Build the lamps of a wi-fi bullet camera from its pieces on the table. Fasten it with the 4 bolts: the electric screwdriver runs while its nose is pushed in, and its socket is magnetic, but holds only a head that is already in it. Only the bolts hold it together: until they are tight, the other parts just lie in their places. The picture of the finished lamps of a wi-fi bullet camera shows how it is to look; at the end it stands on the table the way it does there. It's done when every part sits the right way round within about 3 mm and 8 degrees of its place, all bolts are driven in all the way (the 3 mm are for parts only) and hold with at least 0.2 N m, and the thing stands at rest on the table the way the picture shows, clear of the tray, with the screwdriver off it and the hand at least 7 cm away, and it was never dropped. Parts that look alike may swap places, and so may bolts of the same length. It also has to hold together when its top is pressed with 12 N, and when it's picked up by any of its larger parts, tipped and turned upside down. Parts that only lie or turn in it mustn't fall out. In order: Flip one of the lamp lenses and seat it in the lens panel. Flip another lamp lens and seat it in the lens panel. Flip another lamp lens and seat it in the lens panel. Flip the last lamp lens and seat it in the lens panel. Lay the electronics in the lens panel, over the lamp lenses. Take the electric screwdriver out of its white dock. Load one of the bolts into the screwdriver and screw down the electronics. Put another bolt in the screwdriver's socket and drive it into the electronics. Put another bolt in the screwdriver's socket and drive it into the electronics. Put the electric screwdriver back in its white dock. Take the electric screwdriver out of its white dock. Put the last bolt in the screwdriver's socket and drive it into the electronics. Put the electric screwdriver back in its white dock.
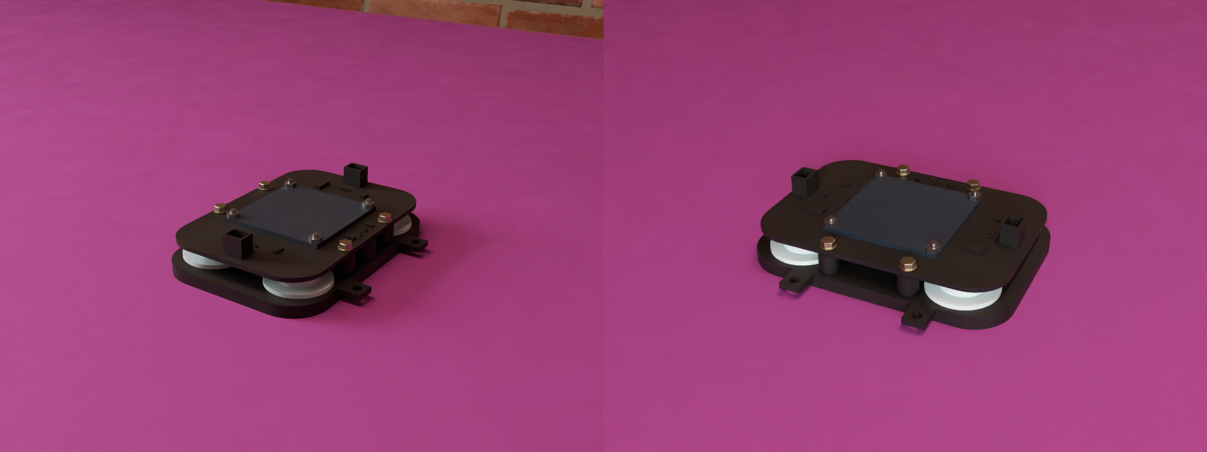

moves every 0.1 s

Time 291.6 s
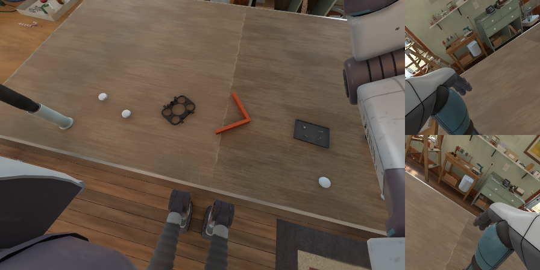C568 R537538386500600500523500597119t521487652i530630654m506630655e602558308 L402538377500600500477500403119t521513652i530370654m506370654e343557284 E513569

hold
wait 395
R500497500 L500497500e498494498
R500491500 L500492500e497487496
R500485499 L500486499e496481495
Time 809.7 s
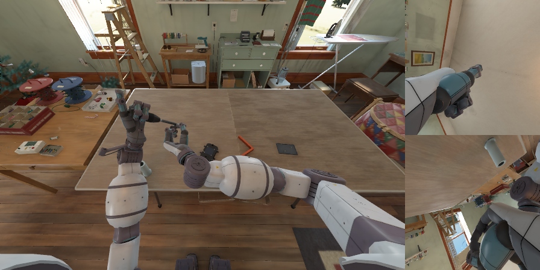C550 R474607356498470595414549514000t525551632i528566635m509555582e606622290 L457568334565430471504542409000t587384598i531453593m507456585e438659222 E500550

R498497500500500500500
Ri500497498
hold
hold
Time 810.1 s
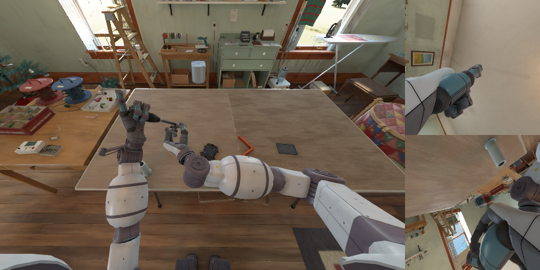C550 R473607357498470595414549514000t525551633i528566635m509554583e606622291 L457568334565430471504542409000t587384598i531453593m507456585e438659222 E500550

hold
hold
hold
hold
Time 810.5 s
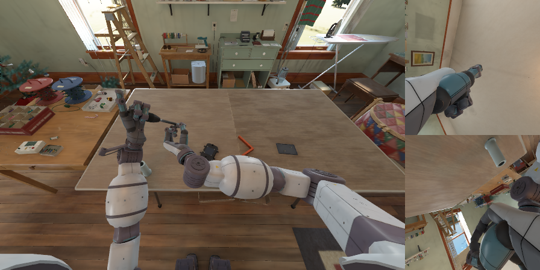C550 R473607357498470595414549514000t525550633i528566634m509554583e606622291 L457568334565430471504542409000t587384598i531453593m507456585e438659222 E500550

hold
Rt499503499i500498500
hold
R499498499i500498499
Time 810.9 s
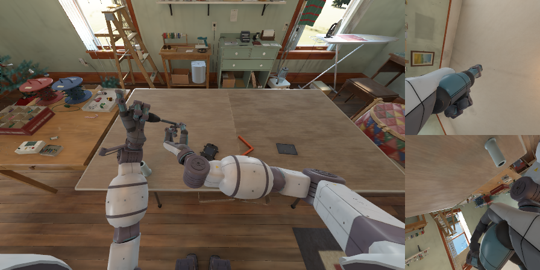C550 R473607357498470595414549514000t525550633i528566635m509554583e606622291 L457568334565430471504542409000t587384598i531453593m507456585e439659222 E500550

R500499500
R502501501
R504503501
R506504502e506497499
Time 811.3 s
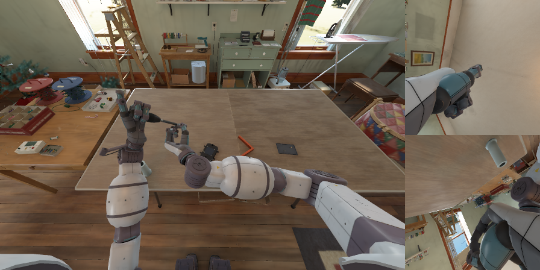C550 R475608357498470595414549514000t525551633i528566635m509554583e607622290 L457568334564429471504542409000t587384598i531453593m507456585e439659222 E500550

R507504503
R508506504
R509507505
R508507504
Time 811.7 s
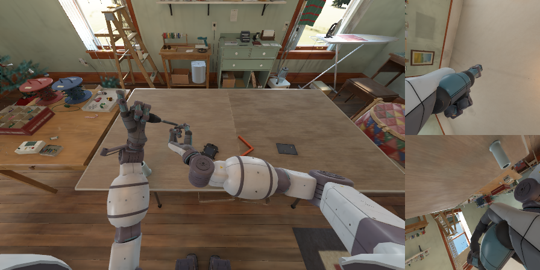C550 R478610359498470595414549514000t524551633i528565634m509554583e610621289 L457568334564429470504542409000t587384598i531453593m507456585e439659222 E500550

R505505502t501503498i501497499m500501499
R500499500t501504498m500501498
R498497499m500501497
Ri500497499
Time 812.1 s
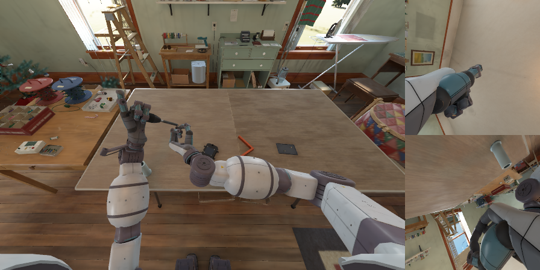C550 R478610359498470595414549514000t524551633i528565634m509556580e611620288 L457568334564429470504541409000t587384598i531453593m507456585e439659222 E500550

Rm500500498
hold
hold
hold
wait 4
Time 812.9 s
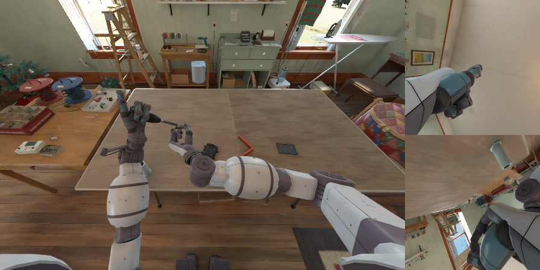C550 R478611359498470595414549514000t524551633i528565634m509556579e611621288 L457568334564429470504541409000t587384598i531453593m507456584e439659222 E500550

hold
hold
hold
hold
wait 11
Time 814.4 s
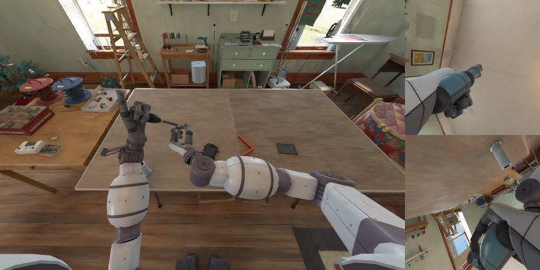C550 R478611359498470595414549514000t524551633i528565634m509556579e611621288 L457568334564429470504541409000t587384598i531453593m507456584e439659222 E500550

hold
hold
hold
hold
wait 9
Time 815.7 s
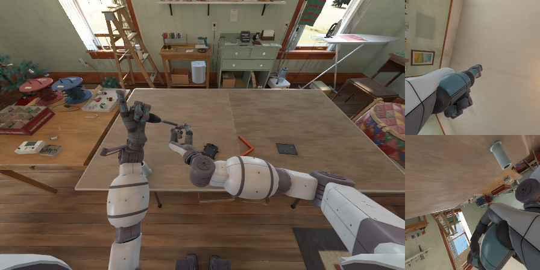C550 R478611359498470595414549514000t524551633i528565634m509556579e611621288 L457568334564429470504541409000t587384598i531453593m507456584e439659222 E500550

hold
hold
hold
hold
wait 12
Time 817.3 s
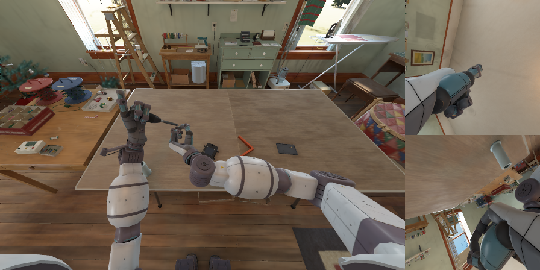C550 R478611359498470595414549514000t524551633i528565634m509556579e611621288 L457568334564429470504541409000t587384598i531453593m507456584e439659222 E500550

hold
hold
hold
hold
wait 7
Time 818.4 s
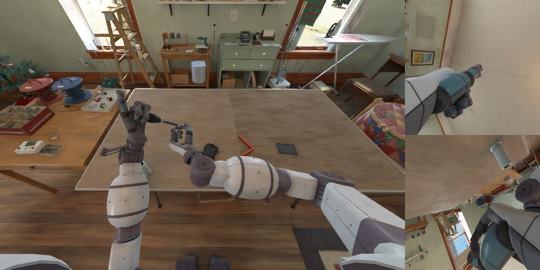C550 R478611359498470595414549514000t524551633i528565634m509556579e611621288 L457568334564429470504541409000t587384598i531453593m507456584e439659222 E500550

hold
hold
hold
hold
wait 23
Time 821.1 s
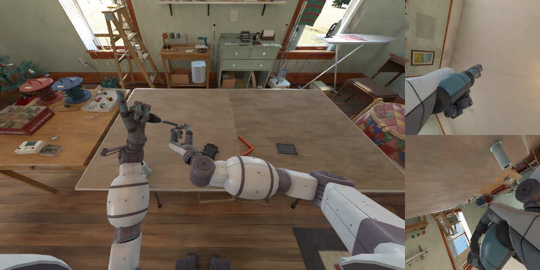C550 R478611359498470595414549514000t524551633i528565634m509556579e611621288 L457568334564429470504541409000t587384598i531453593m507456584e439659222 E500550

hold
hold
hold
Lm500499494
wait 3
Li500500495
Rt501506497i501496498
Rt502510495i502492496m500500501
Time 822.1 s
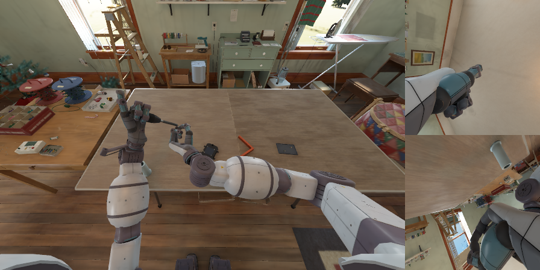C550 R478611359498470595414549514000t524551633i528565634m509556579e611621288 L457568334564429470504541409000t587384598i531453592m507457584e439659222 E500550

R501501500499501501500t502513493i502489494
R502502500496502502500t501505500i500497502m500499504 Li501500495
R504504500492503503500t499486512i496515513m500499508
R507507501489504504500t497463518i493535517m500498510
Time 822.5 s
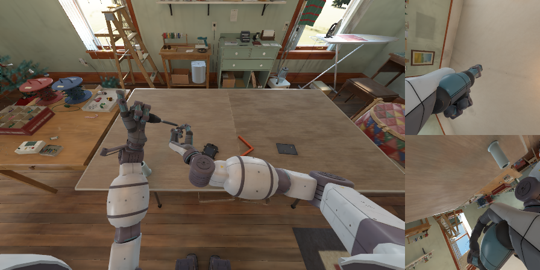C550 R479612359501475597413547513000t524550637i528567640m509554584e610621288 L457568334564429470504541409000t587384598i531453592m507457584e439659222 E500550

R510509503486505506500t498466514i494535513m500500509
R511509503485506507500t499477506i496523505
R510509503484507507500i498508501
R510510503484507507500t500497500
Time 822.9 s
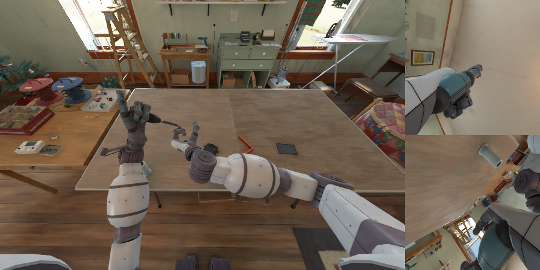C550 R484617360511497599410542511043t522515652i522603653m509554592e609622287 L457568334564429470504541409000t587384598i531453592m507457584e439659222 E500550

R509509504484506506500t499497500e498498504
R510509504483506506500t498498500
R510508504483507507500t500498501
R510509503484507507500
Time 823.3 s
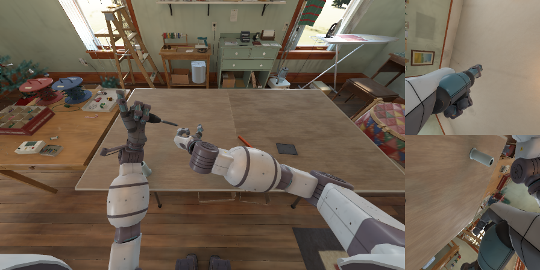C550 R489622362519523596407535510046t521513652i522603653m509554593e609622288 L457568334564429470504541409000t587384598i531453592m507457584e439659222 E500550

R510509503484507507500
R510510505484506507500
R510510506484506507500
R512510507483507506500
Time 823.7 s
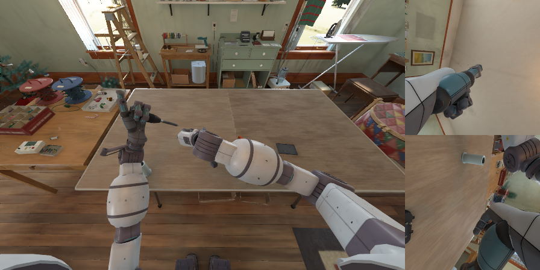C550 R493627363524546585405528511046t522512652i522603653m509554593e609622288 L457568334564429470504541409000t587384598i531453592m507457584e439659222 E500550

R512509507483507506500
R512509507484506507500
R511510507484506507500
R511510507484507507500
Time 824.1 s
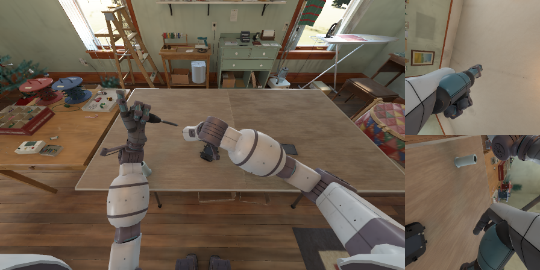C550 R498633365525568569403522514046t522512652i521603653m509554593e610621289 L457568334564429470504541409000t587384598i531453592m507457584e439659222 E500550

R511510507484507507500
R512510507484506507500e504495503
R512508507484506507500
R512506507484506506500 L502499500
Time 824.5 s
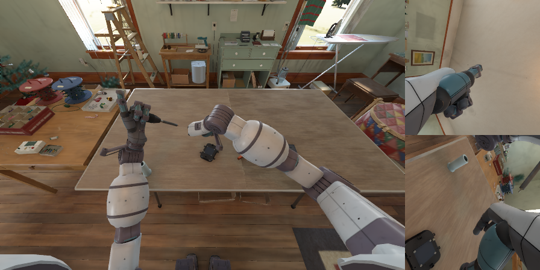C550 R503637367523584548403516519046t522512652i521603653m509554593e611619290 L457568334564429470504541409000t587384598i531453592m507457584e439659221 E500550

R512506507484507506500 L504500501500500501500
R513507507484507507500 L511502503499501504500
R513508507483506507500 L521503505498502506500
R513508507484506507500 L532504509497503509500
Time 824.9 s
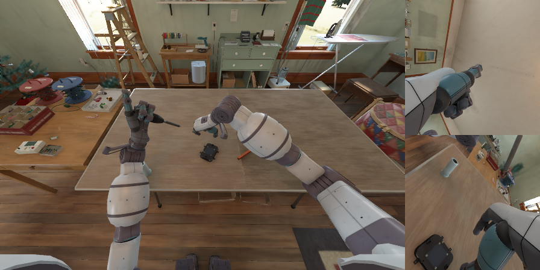C550 R508641369518595524404512525046t522512652i521603653m509554593e611618290 L462569335567431471501540408000t587384598i531453592m507457584e437659222 E500550

R512508506484506507500 L541505513496503512500
R512510505484507507500 L545507514496503513500
R512509506484507506500 L545509513495503513500e476495513
R512509506484506506500 L542516512495503513500
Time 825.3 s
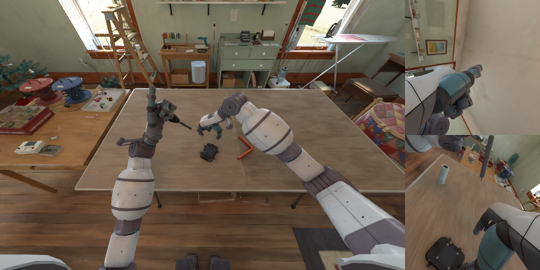C550 R513645370509600499406509532046t522512652i521603653m509554593e610619290 L481573341575441471489533406000t587384598i531453592m507457584e430658227 E500550

R512508507484506507500 L539521511496502513500
R513510507484507507500 L539526512496502513500
R513511508484507507500 L540526513496502513500
R514511508484506506500 L539527513496502513500e482494518
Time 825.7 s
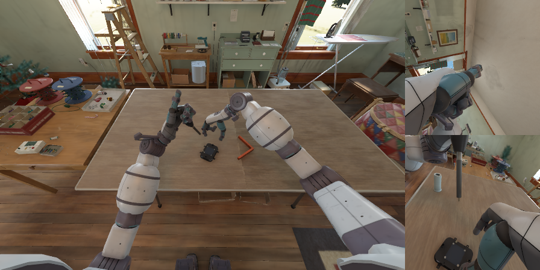C550 R518649373497597475408507539046t522512652i521603653m509554593e609620291 L498584346583453471480524405000t587384598i531453592m507457584e424656233 E500550

R513511507484506506500 L539527512495502513500
R512509506485506507500 L537528512496503513500
R512510504485506507500 L535528512496503512500
R513511505484507506500 L535529511496502512500
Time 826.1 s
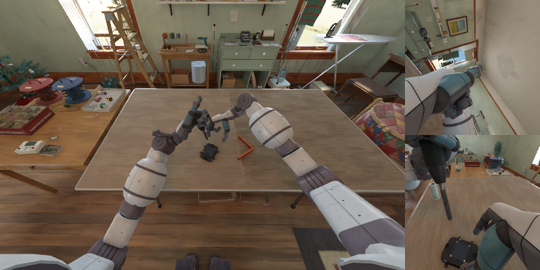C550 R522652374486589457411508544046t522512652i521603653m509554593e606621292 L513595350588463469473516405000t587384598i531453592m507457584e420654242 E500550

R513511505484507506500 L537529511496502512500
R513511505485506506500 L538529511496502512500
R512513504486505506500 L537528512496502512500
R510516504489504504500 L534529510497502511500e496492525
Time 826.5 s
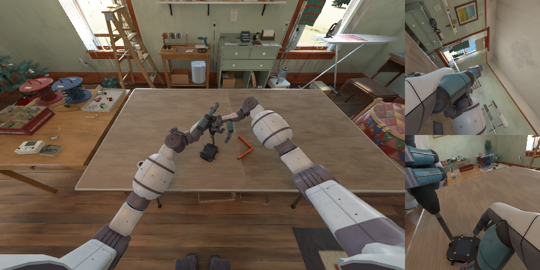C550 R528657376472573437415511551046t522512652i521603653m509554593e603621293 L531610356591476467467503406000t587384598i531453592m507457584e420652251 E500550

R507519503492503503500 L529529508498501510500
R504520502496502502500 L519528505499500507500
R501518500498501500500 L510525503500500504500
R500511499 L504522500500500503500
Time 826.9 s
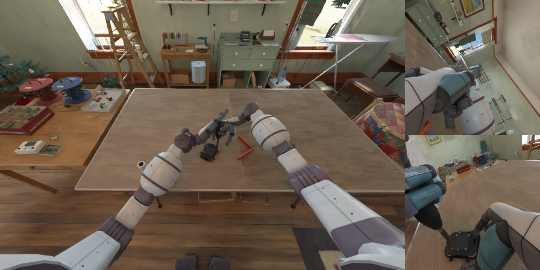C550 R529665376468566432416513553046t522512652i521603653m509554593e600623294 L539622358592483466465498406000t587384598i531453592m507457584e422651255 E500550

R500505499 L500518500
R501502500501500500500 L499511500
L500505501
L500500501
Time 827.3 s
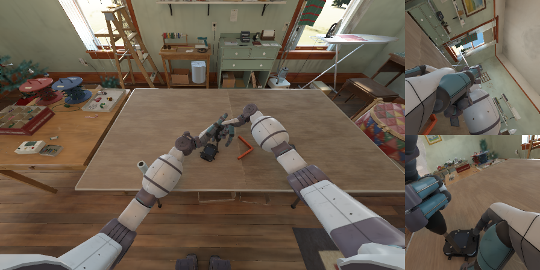C550 R530666376468567433416512553046t522512652i521603653m509554593e600623294 L540628358593484466465498406000t587384598i531453592m507457584e424652254 E500550

hold
hold
hold
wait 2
L500500500500500501500
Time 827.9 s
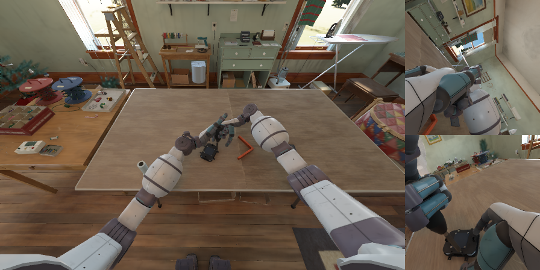C550 R530666376468567433416512553046t522512652i521603653m509554593e600623293 L539628358593484466465498406000t587384598i531453592m507457584e424652254 E500550

hold
hold
hold
hold
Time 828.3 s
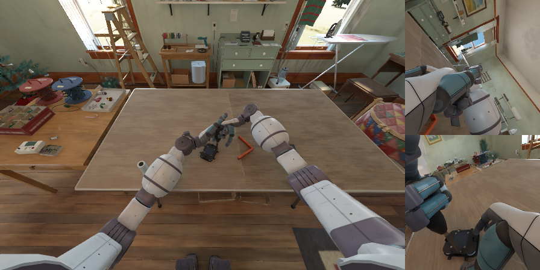C550 R530666376468567433416512553046t522512652i521603653m509554593e600623293 L539628358593484466465497406000t587384598i531453592m507457584e423652254 E500550

hold
hold
hold
hold
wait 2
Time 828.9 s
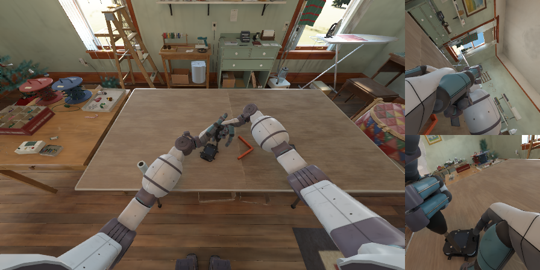C550 R530666376468567433416512553046t522512652i521603653m509554593e600623293 L539628358593484466465497406000t587384598i531453592m507457584e423652254 E500550

hold
hold
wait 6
L500500500
L499502501
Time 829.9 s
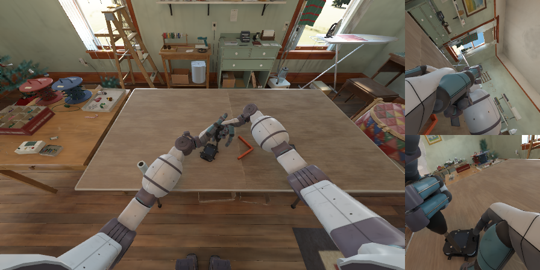C550 R530666376468567433416512553046t522512652i521603653m509554593e600623293 L539628358593485466465497406000t587384598i531453592m507457584e423652254 E500550

L498503501
L499504501
L499503501
hold
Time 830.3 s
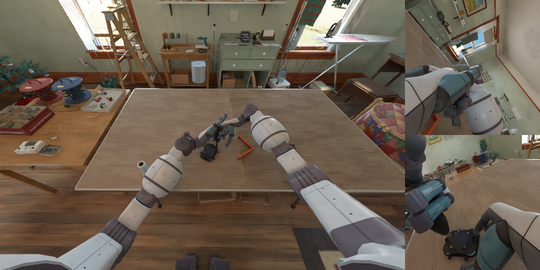C550 R530666376468567433416512553046t522512652i521603653m509554593e600623293 L539629359593484466465497406000t587384598i531453592m507457584e424652254 E500550

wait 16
L500500500
hold
hold
L500499499
hold
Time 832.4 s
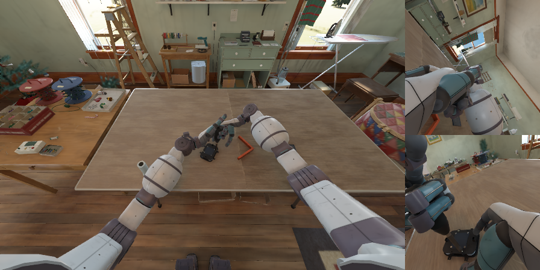C550 R530666376468567433416512553046t522512652i521603653m509554593e600623293 L539630359593484466465497406000t587384598i531453592m507457584e424652254 E500550

L500500499
L501500500
hold
hold
L500500501
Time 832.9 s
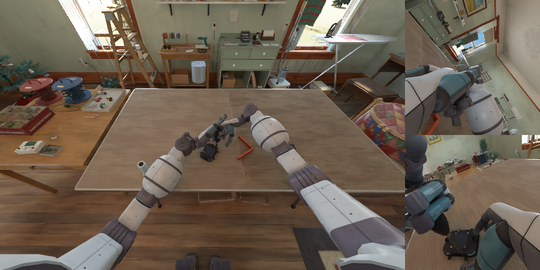C550 R530666376468567433416512553046t522512652i521603653m509554593e600623293 L539630359593484466465497406000t587384598i531453592m507457584e424652254 E500550

L499500501
L498499500
hold
L500500498
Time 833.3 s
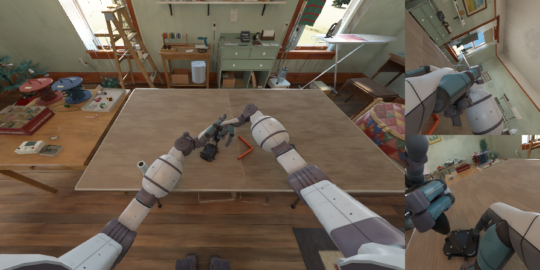C550 R530666376468567433416512553046t522512652i521603653m509554593e600623293 L539630359593485466465497406000t587384598i531453592m507457584e424652254 E500550

hold
L501499499
L502499500
L502500501
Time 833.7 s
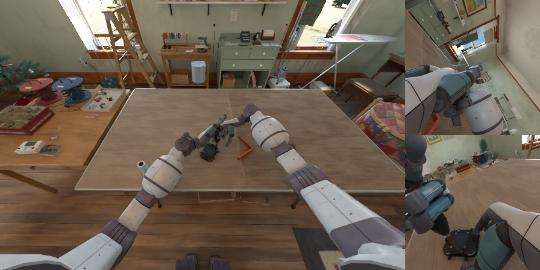C550 R530666376468567433416512553046t522512652i521603653m509554593e600623293 L539630359593485466465497406000t587384598i531453592m507457584e424652254 E500550

hold
L499499501
L498499501
L499500500
